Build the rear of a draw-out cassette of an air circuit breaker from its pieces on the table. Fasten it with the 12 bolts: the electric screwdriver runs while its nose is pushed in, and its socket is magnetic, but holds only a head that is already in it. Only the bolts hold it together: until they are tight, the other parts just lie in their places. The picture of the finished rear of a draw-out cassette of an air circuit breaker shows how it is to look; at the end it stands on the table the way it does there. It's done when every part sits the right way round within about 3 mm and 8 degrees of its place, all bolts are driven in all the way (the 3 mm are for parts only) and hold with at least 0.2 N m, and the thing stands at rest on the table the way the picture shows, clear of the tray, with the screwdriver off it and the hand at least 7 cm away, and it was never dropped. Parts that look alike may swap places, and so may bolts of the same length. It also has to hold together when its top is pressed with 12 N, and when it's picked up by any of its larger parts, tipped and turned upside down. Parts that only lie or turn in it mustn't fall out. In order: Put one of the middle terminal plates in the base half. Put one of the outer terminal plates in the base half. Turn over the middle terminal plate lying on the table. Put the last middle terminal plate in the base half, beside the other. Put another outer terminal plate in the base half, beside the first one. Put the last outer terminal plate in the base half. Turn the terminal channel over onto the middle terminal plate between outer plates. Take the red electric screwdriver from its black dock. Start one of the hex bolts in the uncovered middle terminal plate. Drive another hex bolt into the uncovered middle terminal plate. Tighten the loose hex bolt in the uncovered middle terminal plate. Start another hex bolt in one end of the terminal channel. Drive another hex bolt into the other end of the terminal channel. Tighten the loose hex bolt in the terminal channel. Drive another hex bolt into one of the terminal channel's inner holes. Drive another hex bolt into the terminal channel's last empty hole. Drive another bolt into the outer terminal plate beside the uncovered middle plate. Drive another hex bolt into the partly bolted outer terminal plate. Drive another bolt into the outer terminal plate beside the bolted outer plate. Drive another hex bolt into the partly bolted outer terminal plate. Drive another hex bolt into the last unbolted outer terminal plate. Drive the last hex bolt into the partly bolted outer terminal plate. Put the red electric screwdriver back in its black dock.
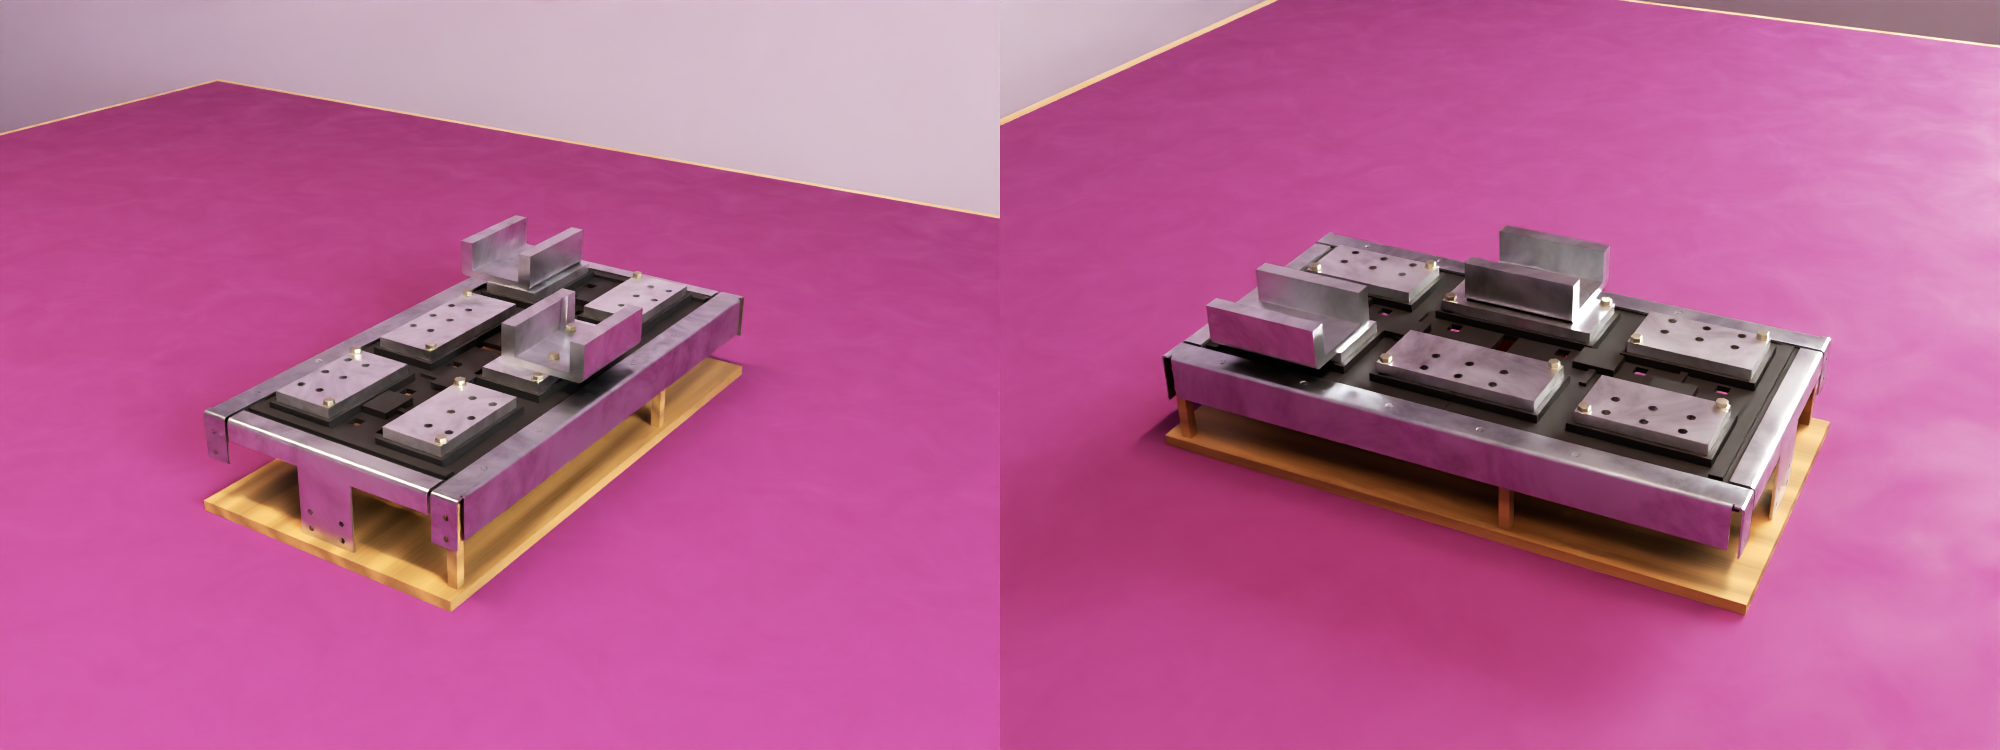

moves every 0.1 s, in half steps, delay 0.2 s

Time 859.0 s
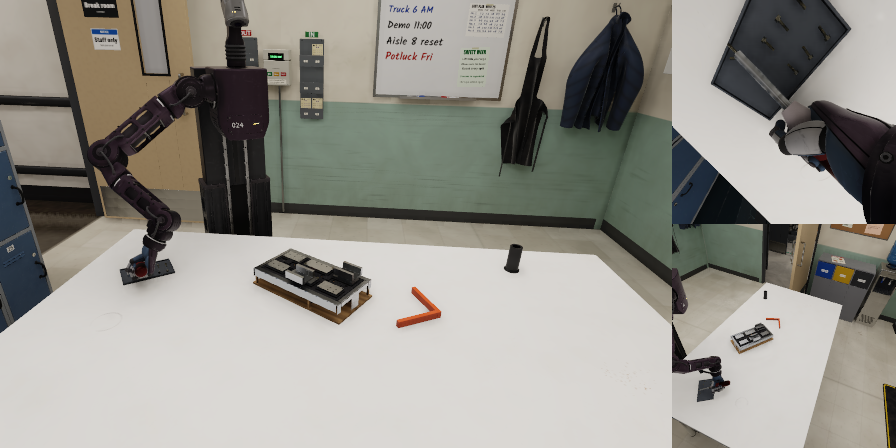C524 R350662500417530453532595503000t532555585i517529561m505527561r493523558l483523558e333586542

Rt498504498r498513489
hold
hold
hold
Rt497504498
Rl499511479
hold
R502498501
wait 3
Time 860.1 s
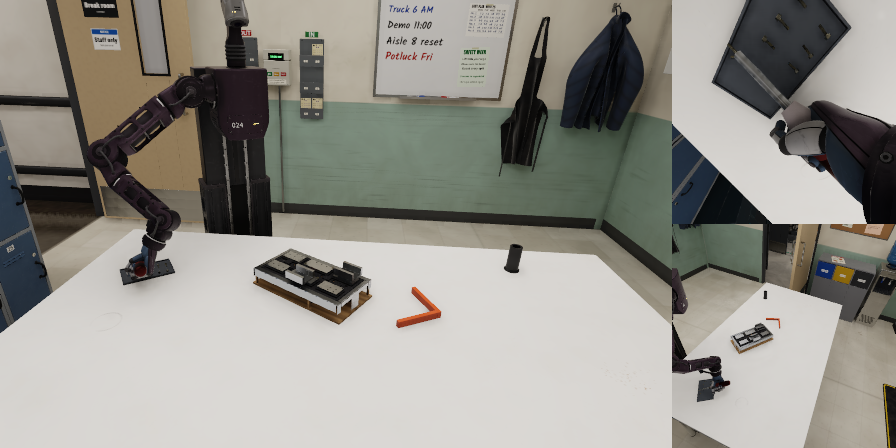C524 R349662500417530453532595503000t531555586i517529561m505527561r493523558l482523558e333586542

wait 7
Rt497503498
hold
hold
Rr498513488
hold
hold
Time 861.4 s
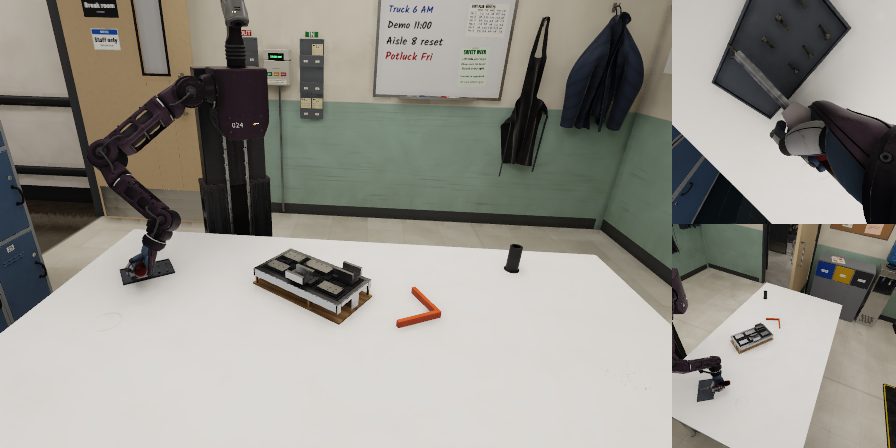C524 R350662500417530453532595503000t531555585i516529561m505527561r493523558l482523558e333586542

Ri501510484
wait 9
Rr499513488
Ri502509484
hold
